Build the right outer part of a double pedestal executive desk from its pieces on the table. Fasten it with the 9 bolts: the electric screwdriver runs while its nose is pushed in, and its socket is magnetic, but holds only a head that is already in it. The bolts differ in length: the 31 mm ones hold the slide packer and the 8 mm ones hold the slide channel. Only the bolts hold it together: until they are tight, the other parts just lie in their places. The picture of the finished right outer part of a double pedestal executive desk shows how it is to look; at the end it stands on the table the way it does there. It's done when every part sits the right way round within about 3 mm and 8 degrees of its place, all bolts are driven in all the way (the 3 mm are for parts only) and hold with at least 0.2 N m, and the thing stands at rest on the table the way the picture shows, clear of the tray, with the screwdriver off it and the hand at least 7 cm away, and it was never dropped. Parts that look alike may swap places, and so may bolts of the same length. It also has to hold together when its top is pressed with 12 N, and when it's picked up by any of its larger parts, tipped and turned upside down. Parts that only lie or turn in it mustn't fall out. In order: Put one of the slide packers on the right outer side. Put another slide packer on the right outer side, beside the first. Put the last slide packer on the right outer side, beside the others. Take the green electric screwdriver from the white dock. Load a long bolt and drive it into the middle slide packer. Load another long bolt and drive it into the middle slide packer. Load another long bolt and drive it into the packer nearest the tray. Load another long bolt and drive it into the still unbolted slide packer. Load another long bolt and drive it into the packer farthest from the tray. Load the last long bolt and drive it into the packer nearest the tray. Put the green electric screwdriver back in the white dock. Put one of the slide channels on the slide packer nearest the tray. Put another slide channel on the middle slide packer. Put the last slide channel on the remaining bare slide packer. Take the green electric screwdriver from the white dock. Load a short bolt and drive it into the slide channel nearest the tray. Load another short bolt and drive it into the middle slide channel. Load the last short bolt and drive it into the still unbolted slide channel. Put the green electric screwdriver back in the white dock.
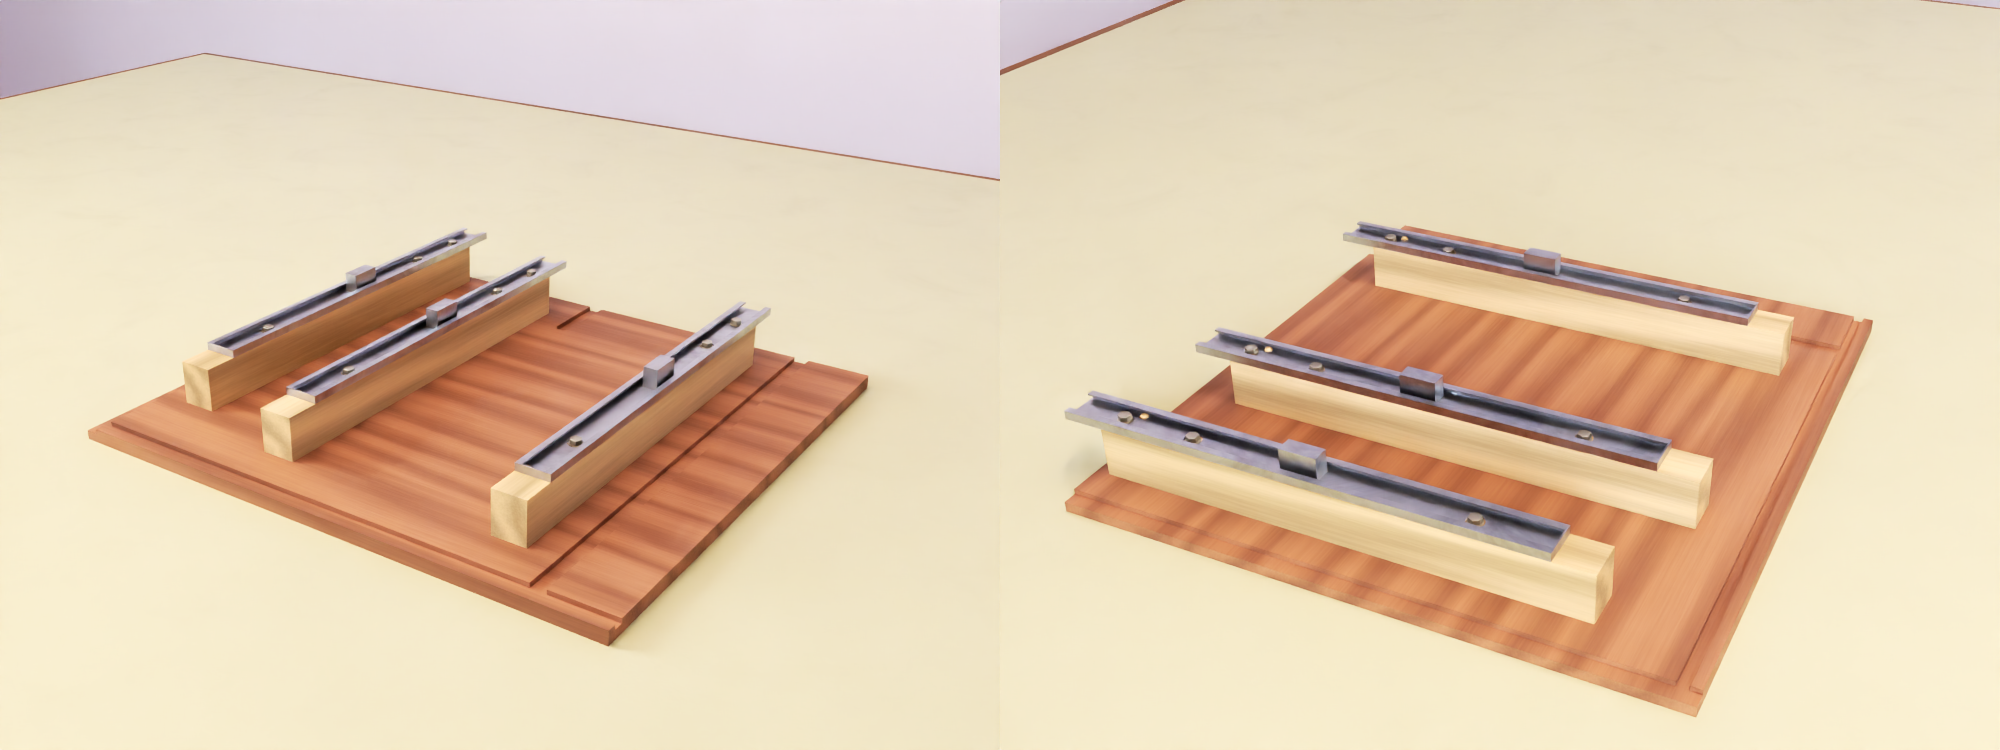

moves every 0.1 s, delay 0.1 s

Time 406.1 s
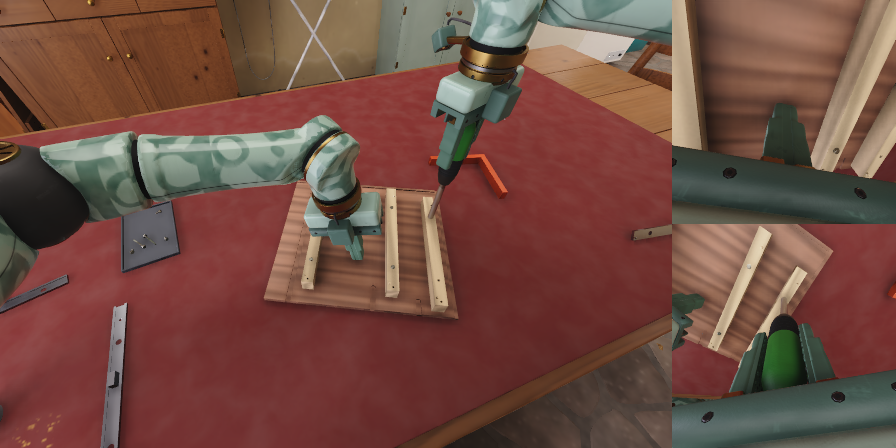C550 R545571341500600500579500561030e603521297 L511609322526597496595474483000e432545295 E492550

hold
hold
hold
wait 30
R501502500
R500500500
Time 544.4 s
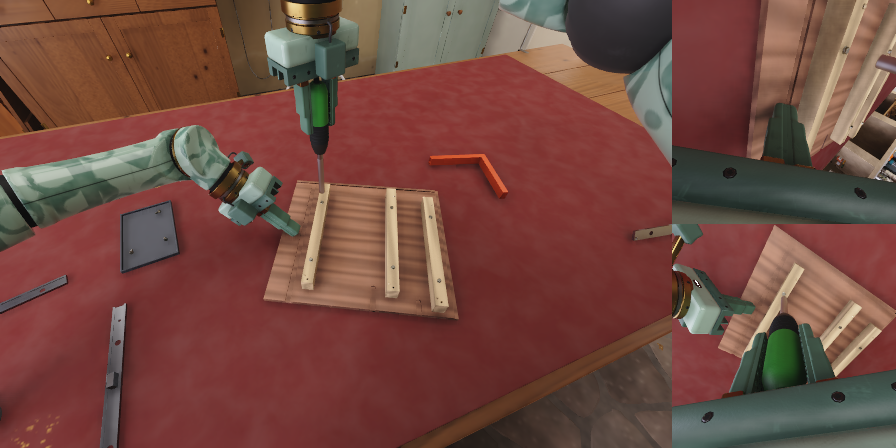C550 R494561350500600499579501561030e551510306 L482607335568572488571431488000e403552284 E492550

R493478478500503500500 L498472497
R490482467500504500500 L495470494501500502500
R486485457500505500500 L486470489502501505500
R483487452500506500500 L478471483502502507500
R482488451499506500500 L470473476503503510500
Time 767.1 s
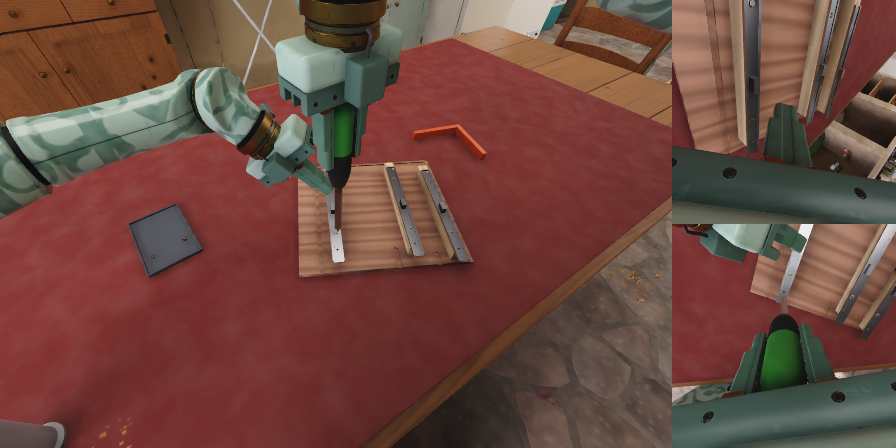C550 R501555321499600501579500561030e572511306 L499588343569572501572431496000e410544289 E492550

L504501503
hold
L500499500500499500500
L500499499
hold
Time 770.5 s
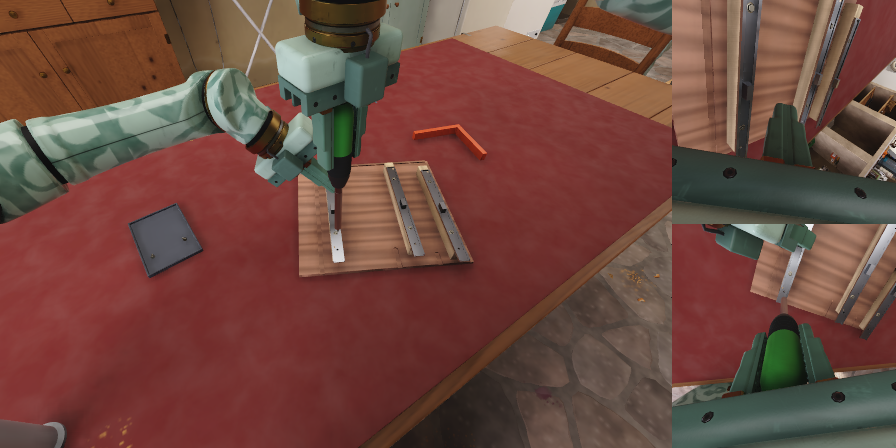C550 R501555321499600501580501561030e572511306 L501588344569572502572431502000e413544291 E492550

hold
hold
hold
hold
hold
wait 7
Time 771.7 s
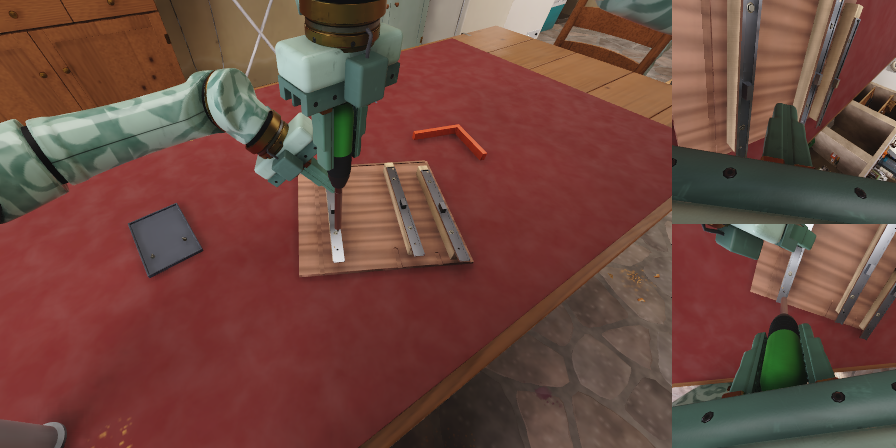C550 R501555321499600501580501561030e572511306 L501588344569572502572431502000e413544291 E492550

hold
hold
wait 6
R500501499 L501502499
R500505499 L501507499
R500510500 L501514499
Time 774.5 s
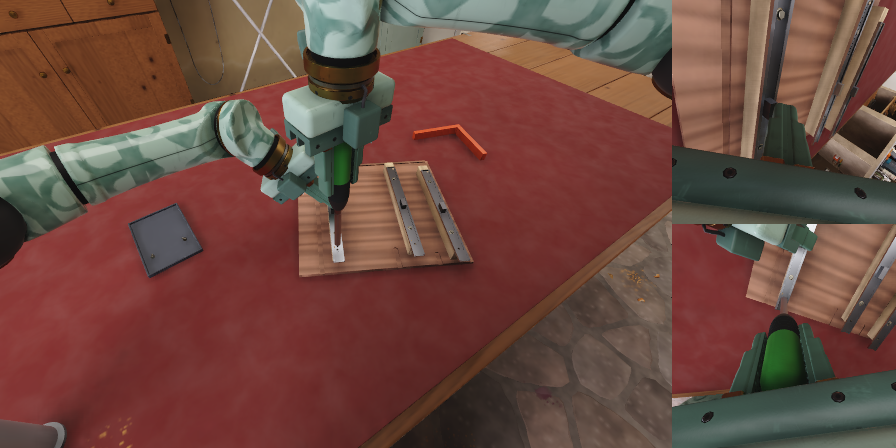C550 R501566322499600501580501561030e573518308 L501599344569572502572431502000e415550290 E492550

L500500499
L500502499
L500503499
L500504500
L500504500500501500500
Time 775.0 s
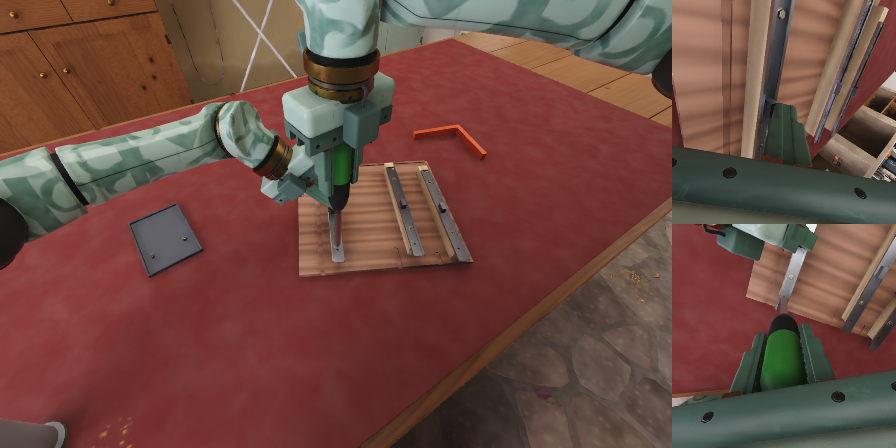C550 R501566322499600501580500561030e573518308 L501599344570572502572430502000e415550290 E492550

hold
hold
hold
hold
hold
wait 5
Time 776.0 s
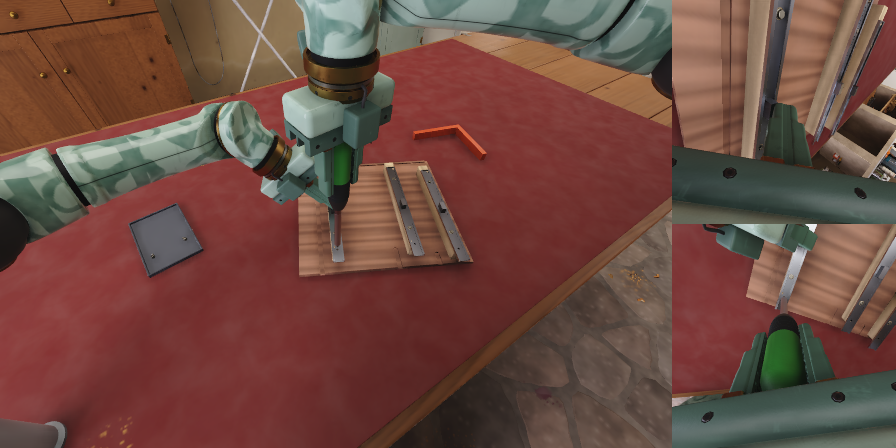C550 R501566322499600501580500561030e573518308 L501599345570571501571430502000e415551290 E492550

hold
hold
hold
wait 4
R501499499500500499500
R501500499
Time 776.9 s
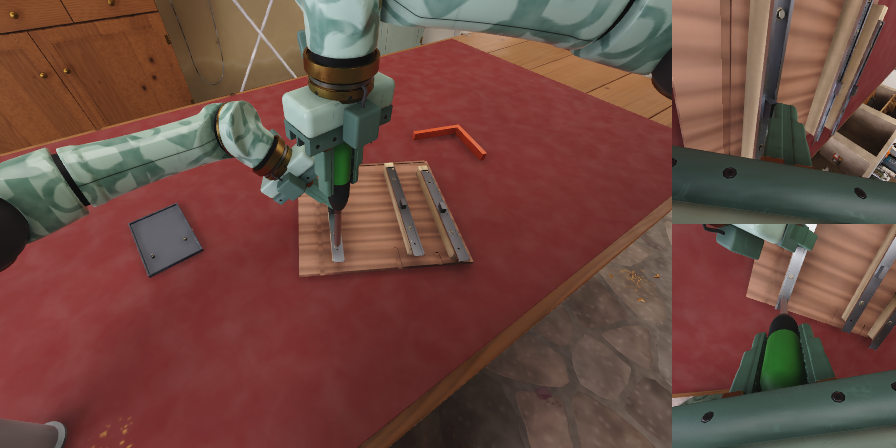C550 R501566322499600501580500561030e573518308 L501599345570571501571430502000e415551290 E492550

R500502500
R500504500
R500504500
R500504500
R500505500
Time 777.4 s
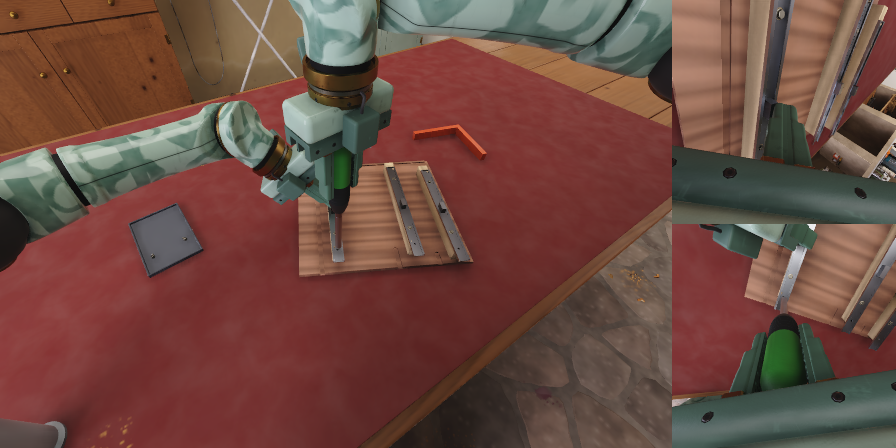C550 R501568321500600501580500561030e573518308 L501599345570571501571430502000e415551290 E492550

R500504500
R500499500
hold
hold
hold
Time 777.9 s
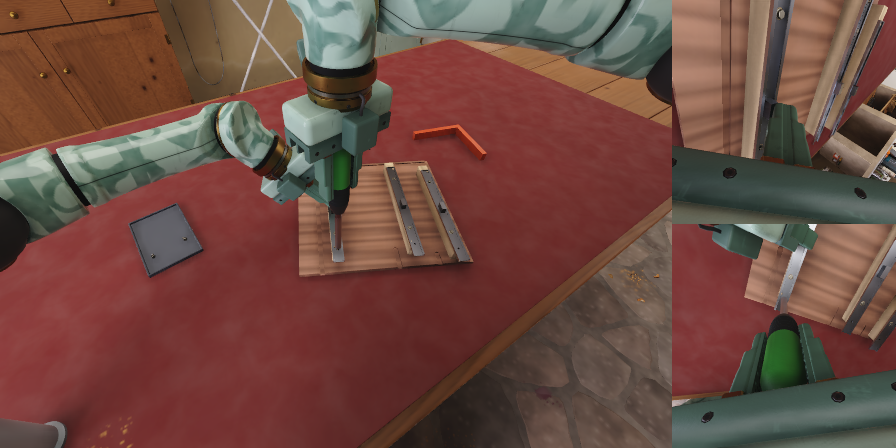C550 R501568321500600501580500561030e572519308 L501599345570571501571430502000e415551290 E492550

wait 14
R499500500
R498500501
hold
R500500501
R501500500
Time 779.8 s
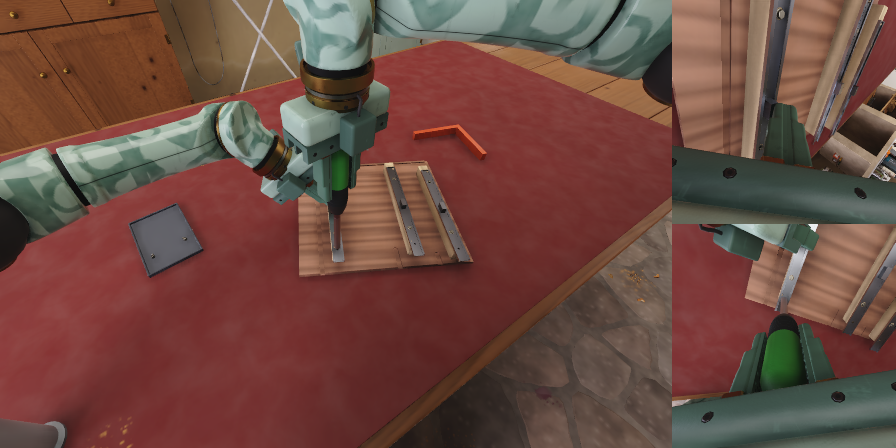C550 R501568322500600501579500561030e572519308 L501599345570571501571430502000e415551290 E492550

R502500499
R501501499
R501503500
R501503500
hold
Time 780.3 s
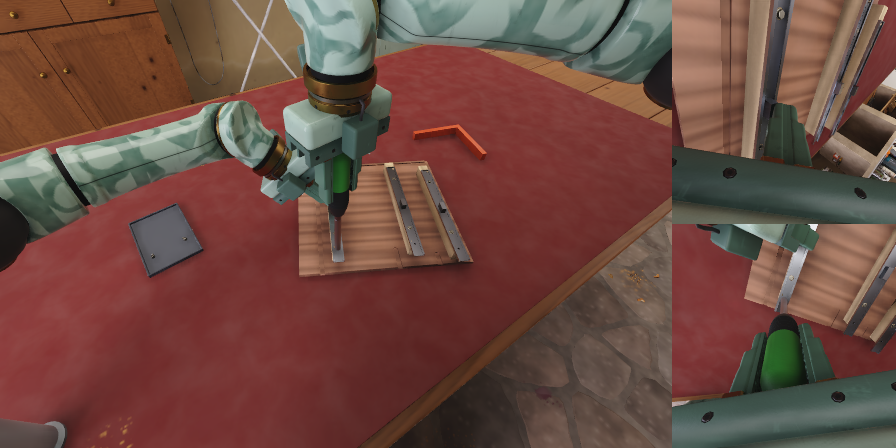C550 R501569322499600501580500561030e573520309 L501599345570571501571430501000e415551290 E492550

hold
R500502500
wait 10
R501502500
R501503500
R501504500
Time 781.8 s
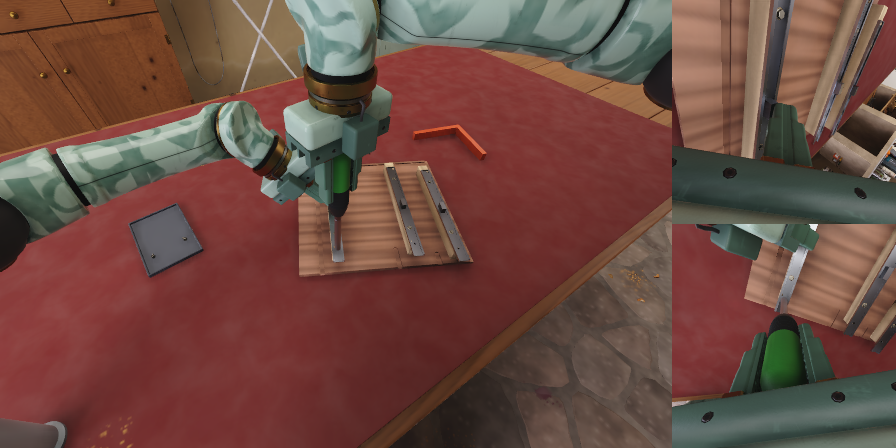C550 R501569322499600501580500561030e573520309 L501599345570571501571430501000e415551291 E492550

R500504500
hold
R500504500
R501504500
hold
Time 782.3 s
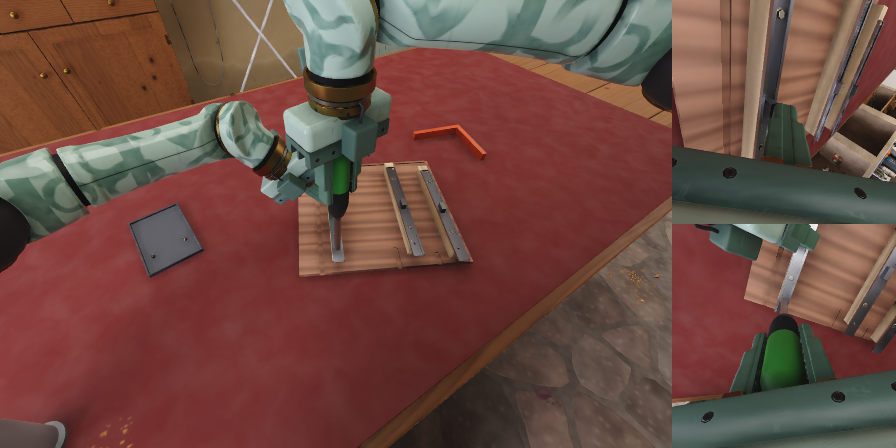C550 R501570322499600501580500561030e573520309 L501599345570571501571430501000e415551291 E492550

hold
R500504500
hold
R501504500
R501504500
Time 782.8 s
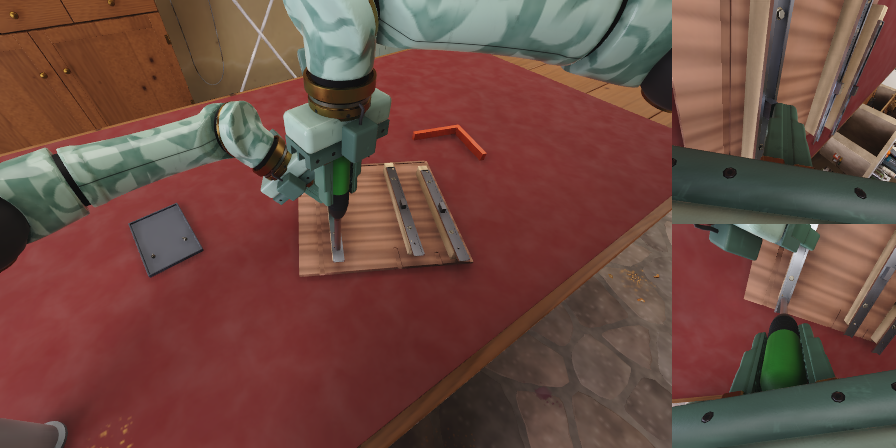C550 R501570322499600501579500561030e573520309 L501599345570571501571430501000e415551291 E492550

hold
R500504500
hold
R501505500
hold
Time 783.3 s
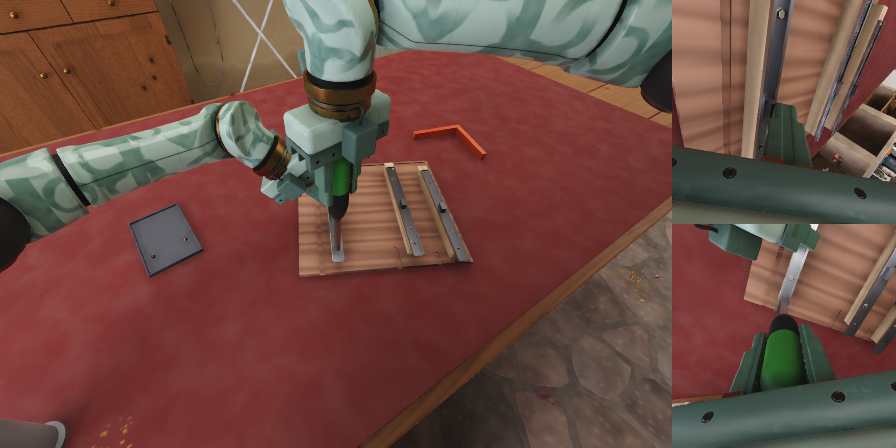C550 R501571322499600501579500561030e573520309 L501599345570571501571430501000e415551291 E492550

R501504500
hold
hold
R500504500
hold
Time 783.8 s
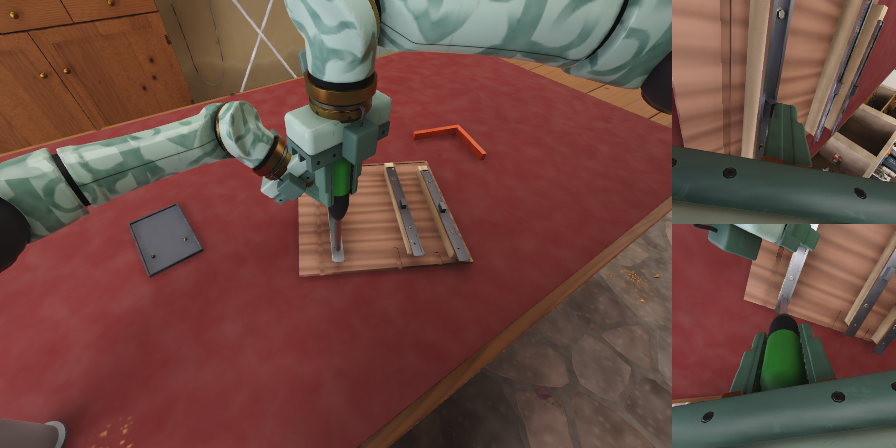C550 R501571322499600501579500561030e573520309 L501599345570571501571430501000e415551291 E492550

R501505500
hold
R501504500
hold
R500504500
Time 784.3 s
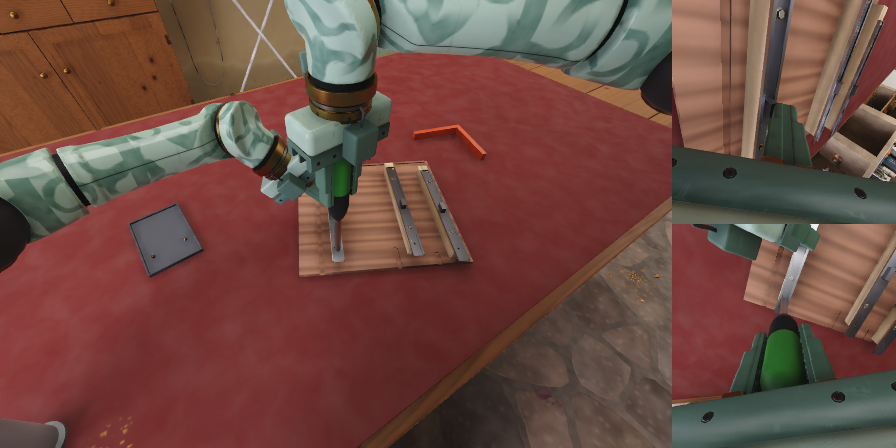C550 R501571322499600501579500561030e573521309 L501599345570571501571430501000e415551291 E492550

hold
R501505500
hold
hold
R500504500
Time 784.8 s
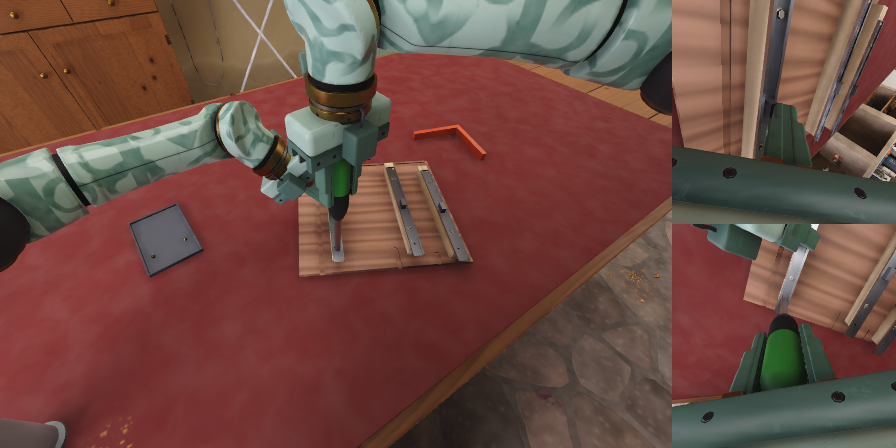C550 R501571322499600501579500561030e573521309 L501599345570571501571430501000e415551291 E492550

hold
hold
hold
hold
hold
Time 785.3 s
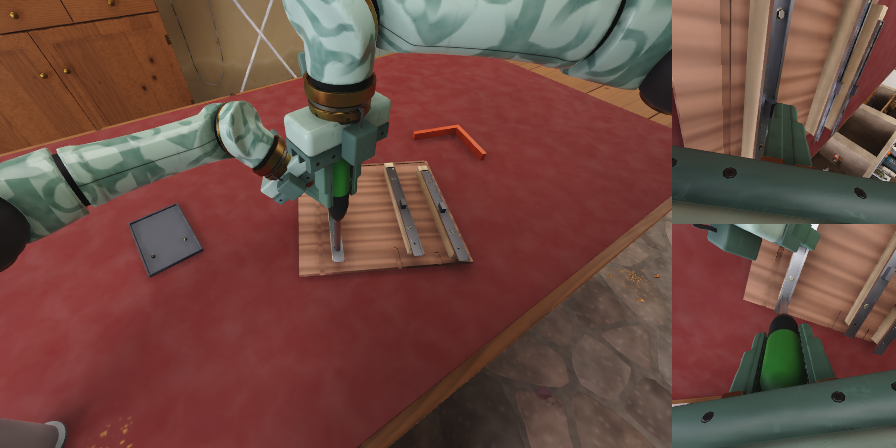C550 R501571322499600501579500561030e573521309 L501599345570571501571430501000e415551291 E492550

Re500488497
hold
hold
hold
hold
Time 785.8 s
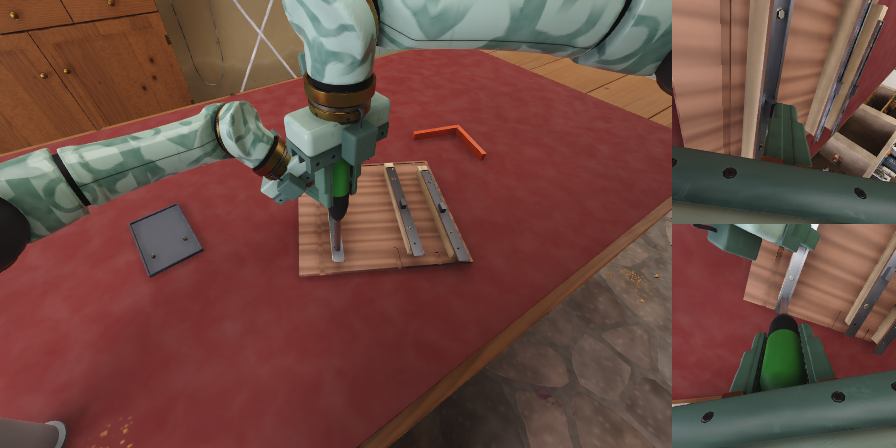C550 R501571322499600501579500561030e573517308 L501599345570571501571430501000e415551291 E492550

hold
hold
hold
hold
hold
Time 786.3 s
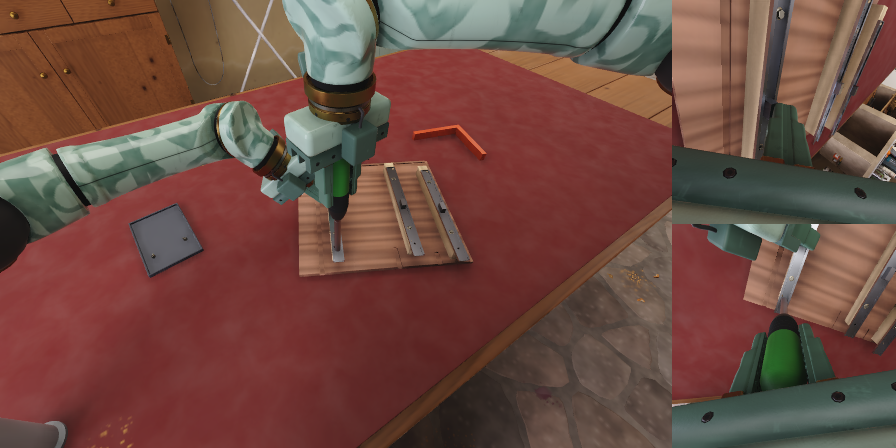C550 R501571322499600501580500561030e573517308 L501599345570571501571430501000e415551291 E492550

hold
hold
hold
hold
hold
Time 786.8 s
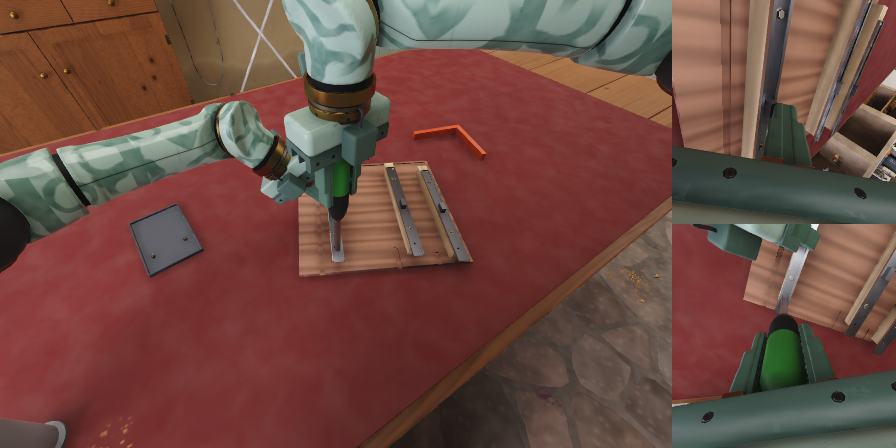C550 R501571322499600501580500561030e573517308 L501599345570571501571430501000e415551291 E492550

hold
hold
hold
hold
hold
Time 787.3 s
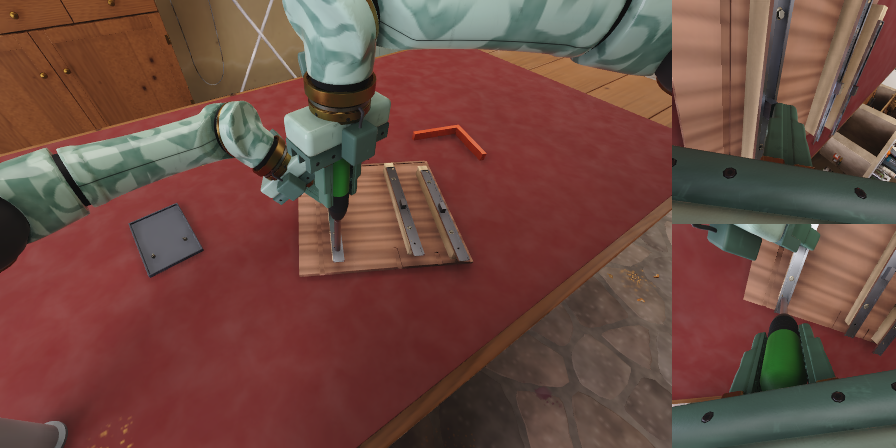C550 R501571322499600501580500561030e573517308 L501599345570571501571430501000e415551291 E492550

hold
hold
hold
hold
hold
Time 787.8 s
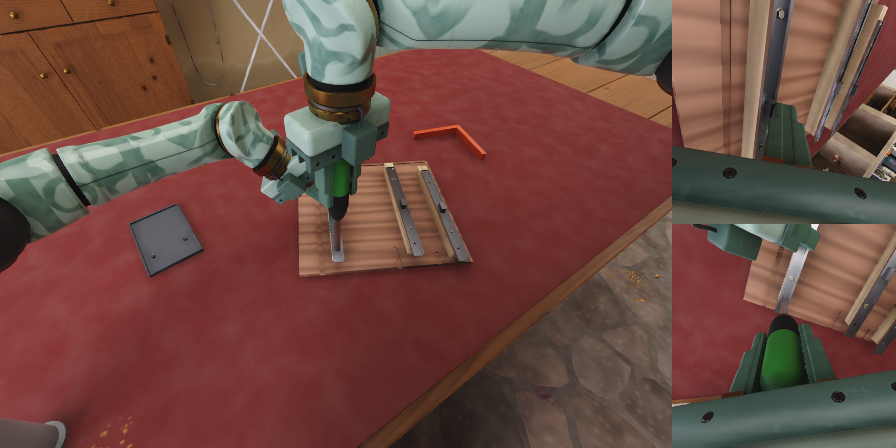C550 R501571322499600501580500561030e573517308 L501599345570571501571430501000e415551291 E492550

hold
hold
hold
hold
hold
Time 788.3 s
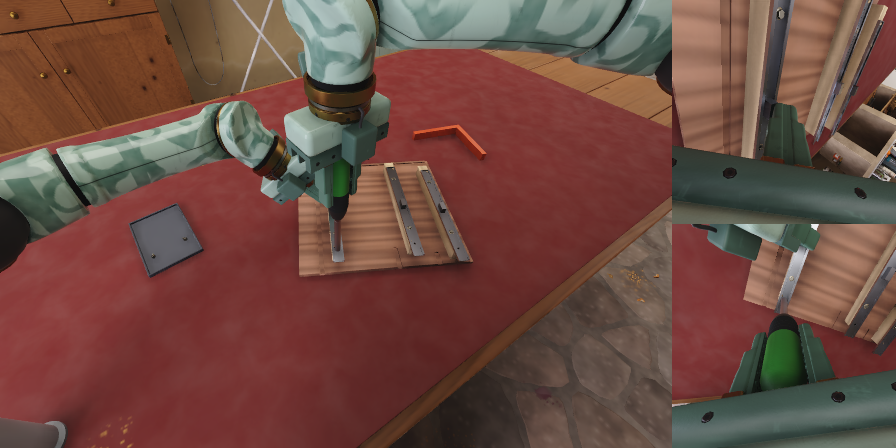C550 R501571322499600501580500561030e573517308 L501599345570571501571430501000e415551291 E492550

hold
hold
hold
hold
hold
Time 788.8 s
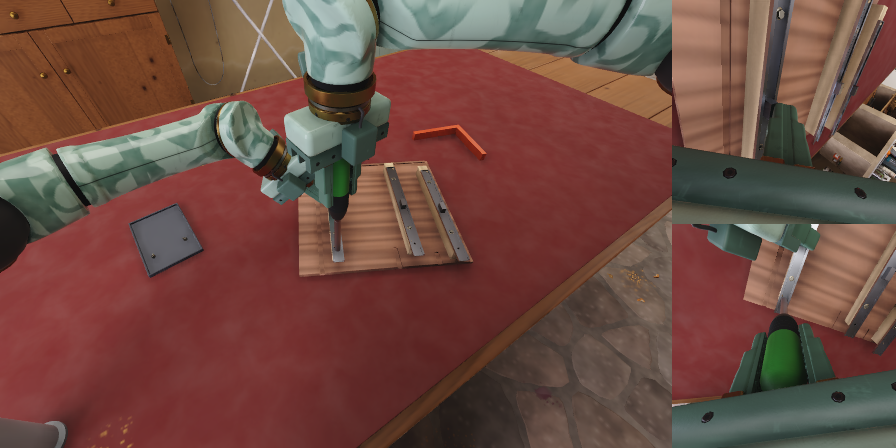C550 R501571322499600501580500561030e573517308 L501599345570571501571430501000e415551291 E492550

hold
hold
hold
R501503500
R501500500
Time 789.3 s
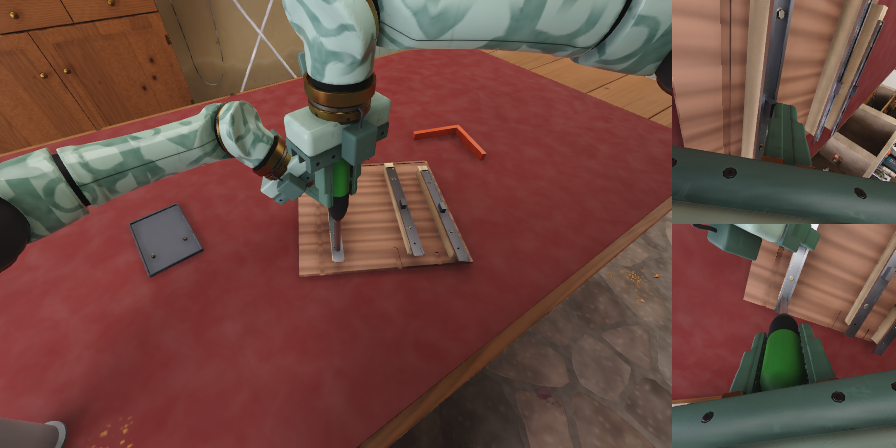C550 R501571322499600501579500561030e573517308 L501599345570571501571430501000e415551291 E492550

R501498500
R501495500
R501492500
R501485500 L500503499
R500481500 L501502499
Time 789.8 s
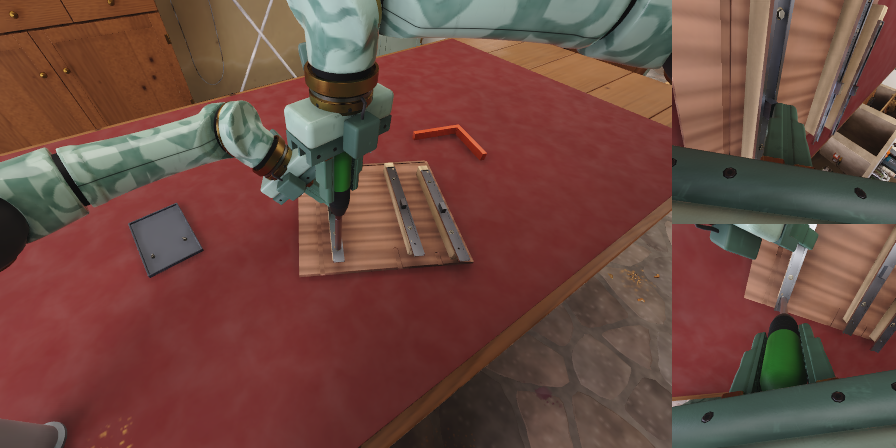C550 R502568321500600501580500561030e573516307 L501599344570571501571430502000e415551290 E492550

R500478499 L501498499
R500476499 L501492499
R500477499 L501484499
R499480499 L500480499
R500487499 L498477500501501501500
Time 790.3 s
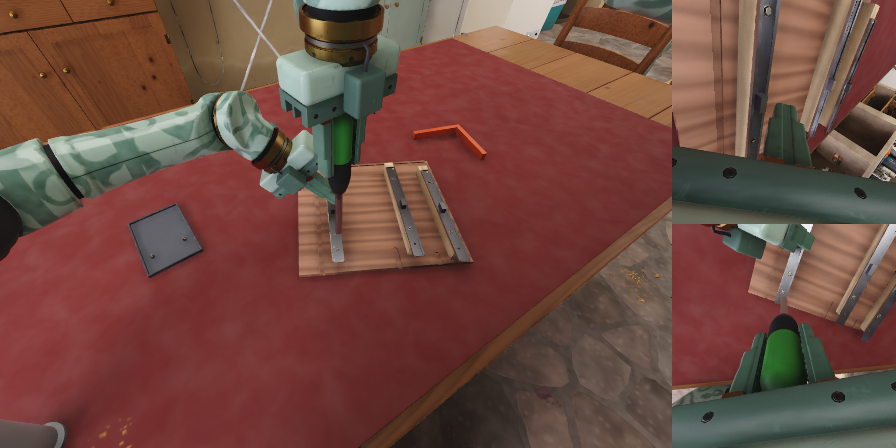C550 R501557321500600501580500561030e572509305 L501594344570572501572430502000e414549291 E492550

R500493500 L494477500503503502514
L488483498507508504510
L481491496511512506500
R500499499 L473499495514517508500
L468505494516521510500
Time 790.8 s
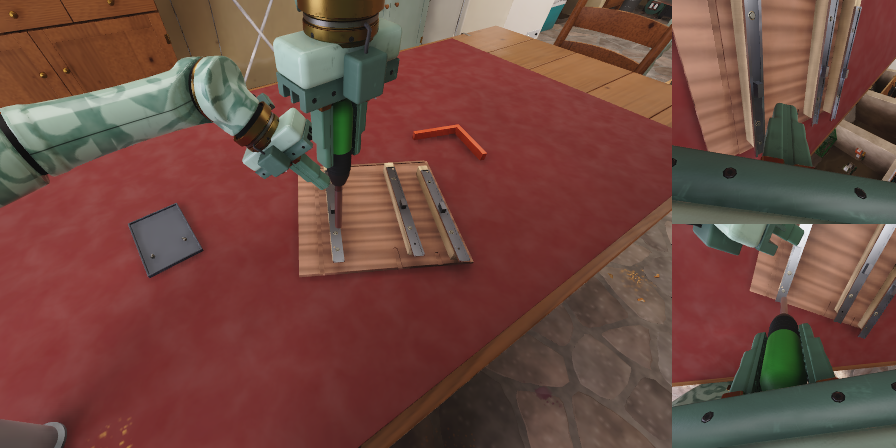C550 R501554321500600501579500561030e572507304 L495586344564576502576437483000e411541290 E492550

L467507495516522510500
L467507495515523510500
L467506495515524511500
L466507494514525511500
L466507494513525510500
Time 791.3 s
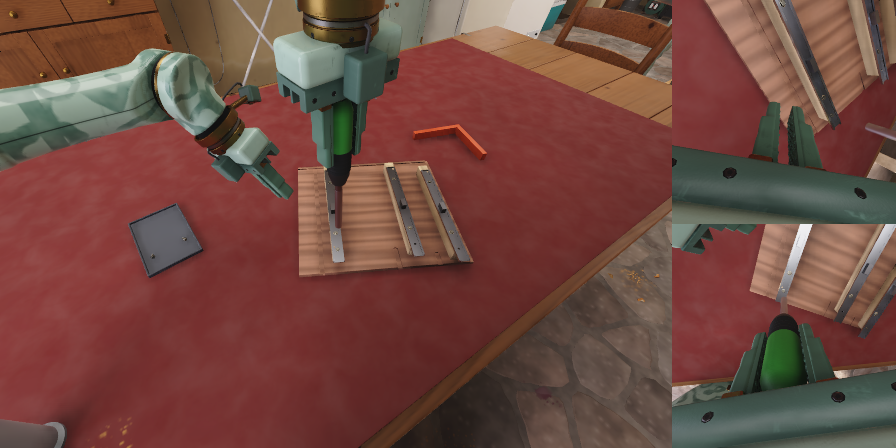C550 R501554321500600501580500561030e572507304 L477590341549587501567463436010e403537286 E492550

L466507495512525510500
L466507495511526511500
L467506495510526511500
L467505496509526511500
L466505496508527511500
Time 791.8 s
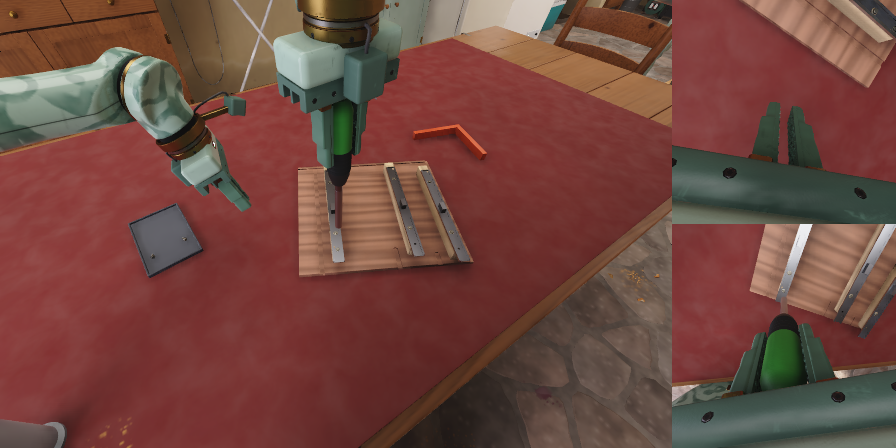C550 R501554321500600501580500561030e572507304 L458594339533595501533490406010e397532282 E492550

L467505495506526510500
L467505495505525509500
L466504495505526510500
L466505495504527510500
L468505496503527510500
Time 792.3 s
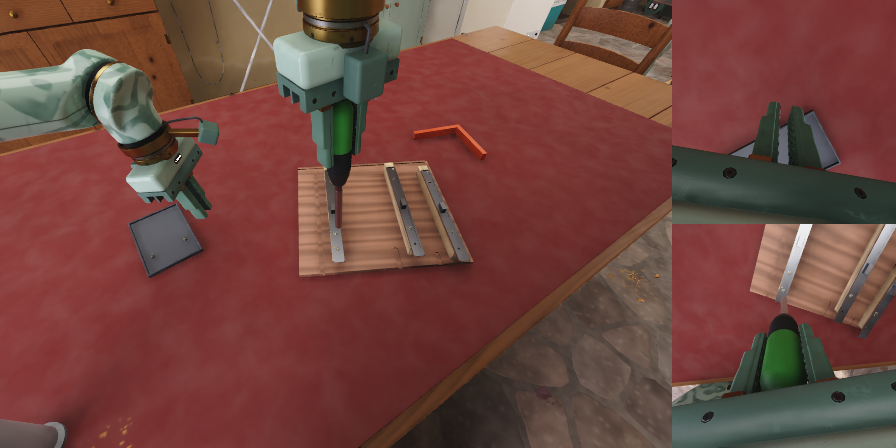C550 R501554321500600501580500561030e572507304 L440596337515599500485503401010e392528278 E492550

L469507496502526510500
L475511496501521508500
L482515496501516506500
L490517498501509504500
L496516499500504502500
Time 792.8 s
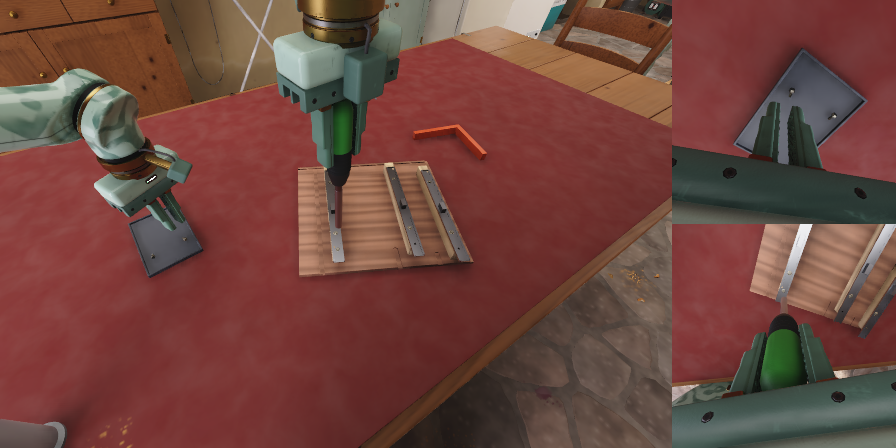C550 R501554321500600501580500561030e572507304 L427603335501600500448501415010e389527276 E492550

L499513499
L500508499
L500503499
hold
hold
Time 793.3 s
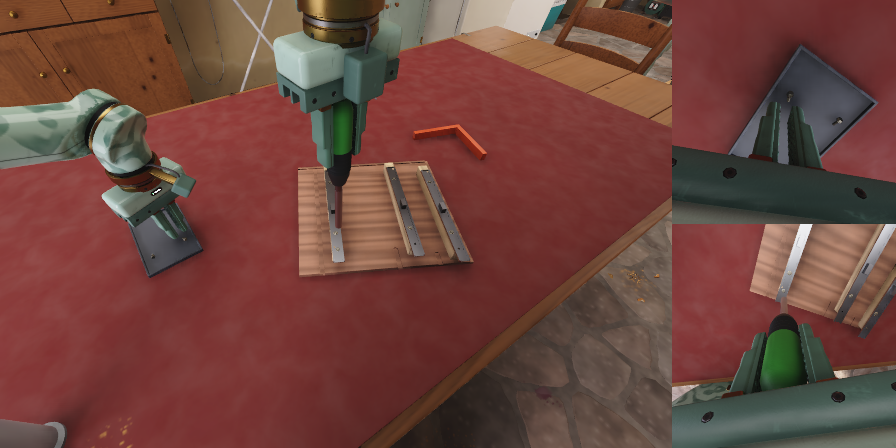C550 R501554321500600501580500561030e572507304 L426608335500600500446500416010e390530276 E492550

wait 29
L501500499500500500504
L501502498
L502504497500500500497
L501505497
L501506498
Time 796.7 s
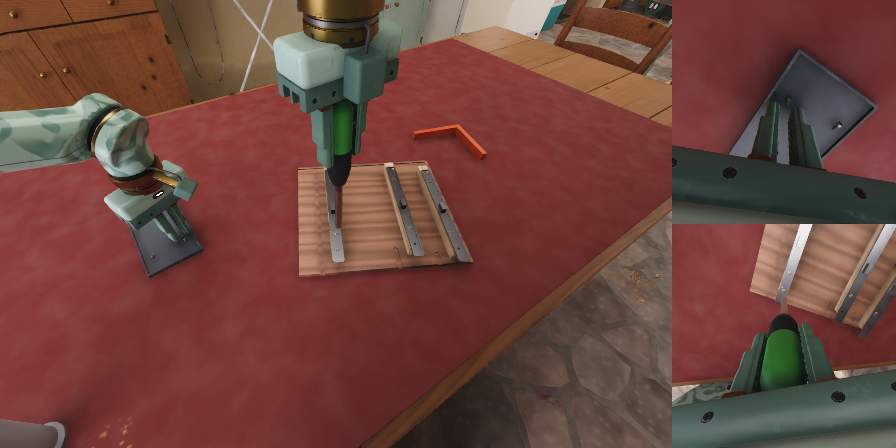C550 R501554321500600501580500561030e572507304 L427609334500600500446500416011e390530276 E492550

L500505499
L500502499
hold
hold
L500502499500500500489
hold
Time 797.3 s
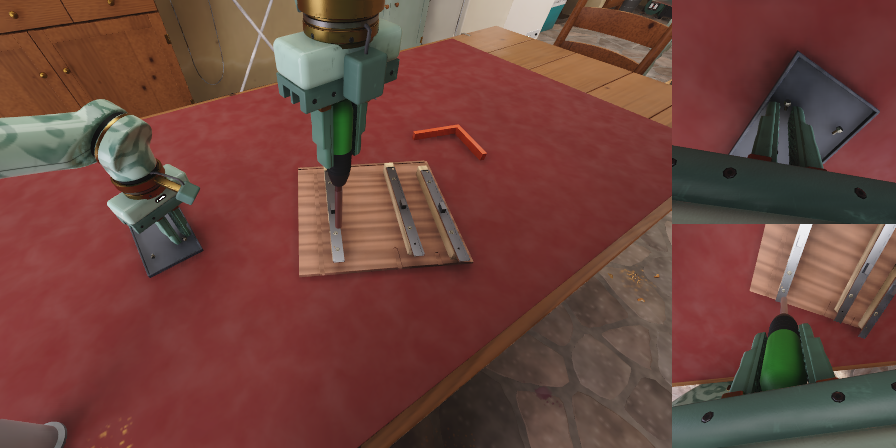C550 R501554321500600501580500561030e572507304 L427610334500600500446500416011e390531277 E492550

hold
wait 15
R499498499500501501500 L500501499
R498498499499502503500 L500499499
R497497499499505506500 L500494499
R494495497498509510500 L500484500
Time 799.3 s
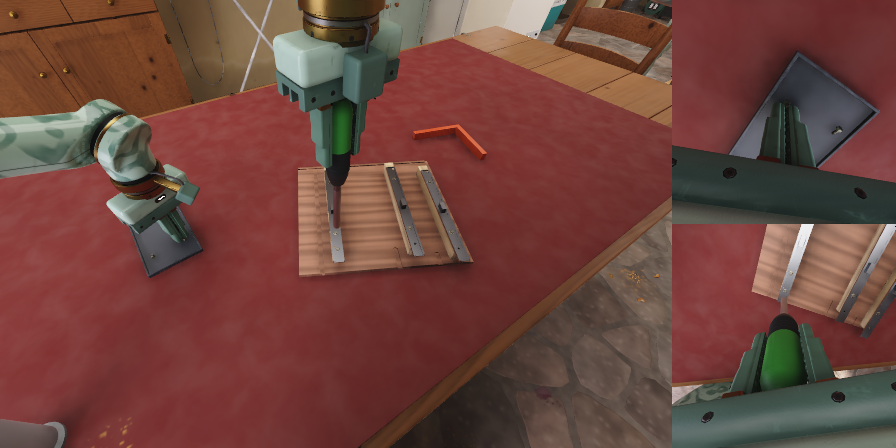C550 R501554321498600500580502559030e572508304 L427610334500600500446500416002e390531276 E492550

R491493495496513515500 L501474500
R489492494494516519500 L504469497500498498500
R487492494492518521500 L510468493500494495500
R486491493490519522500 L519472487500487490500e489490488
R486491493489518521500e518530501 L526479482500483485500
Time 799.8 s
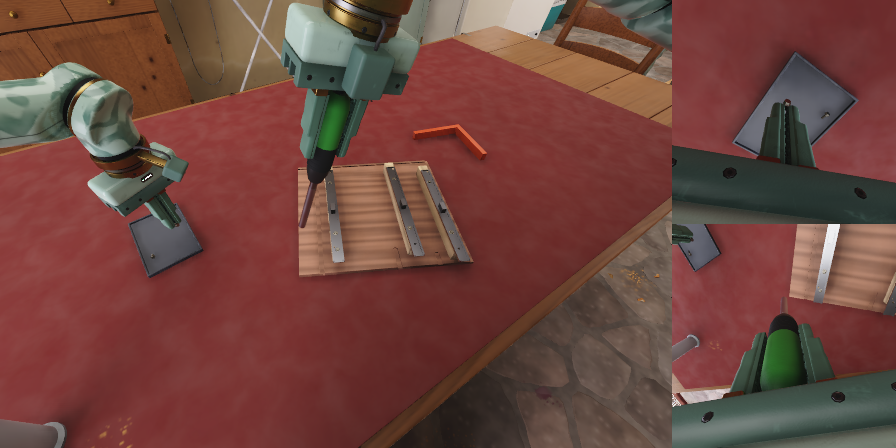C550 R496551319469595496588530536030e581518306 L428598333504600500450502414002e388525274 E492550

R487493494489516519500 L530485478498480482500
R487495494490513516500 L533486475497478479500
R487502495492509512500 L534490474496478479500
R485507497494506509500 L534490476494479479500
R486511497 L533490477493481480500
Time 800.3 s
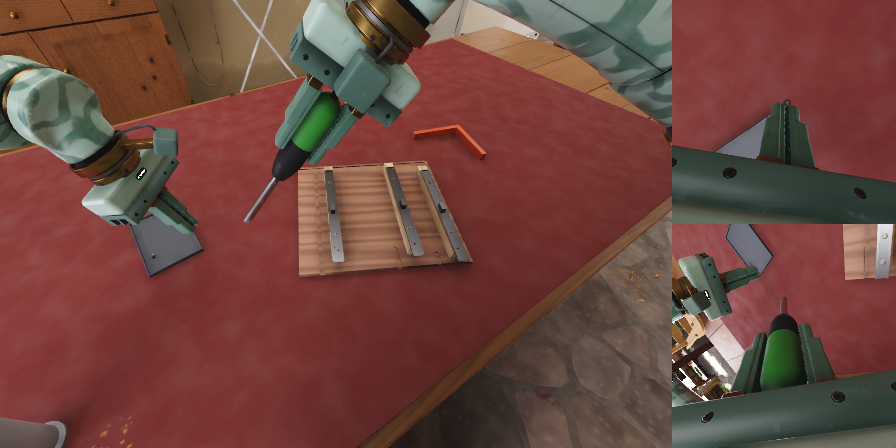C550 R488549317440579493579561505030e587532307 L444589322534594504487509401002e379528265 E492550

R488511497 L529491480494484482500
R492508498 L519494486495489488500
R496505498500501500500 L510497492497494493500
R499502499 L505498496
L502499498
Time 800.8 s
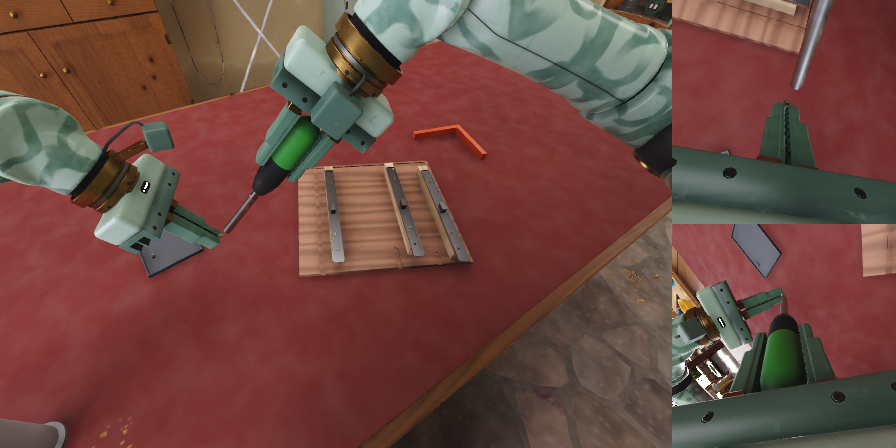C550 R483554316436577492577564501030e585537308 L457586313555583507513500401002e374533259 E492550

R500499499
hold
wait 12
L501498499
L503497499
L504495499
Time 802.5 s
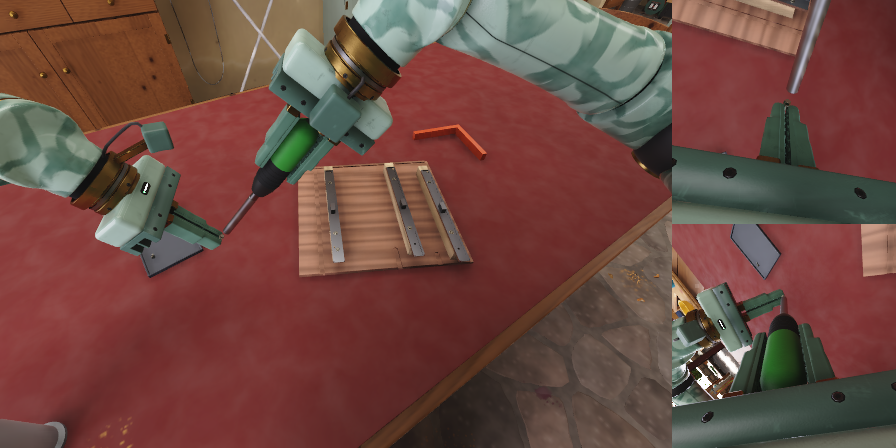C550 R483555316437577493577564501030e585537308 L457585313556583507513500401002e374533259 E492550

L504494500
L503495500
L503496500
hold
L501498499
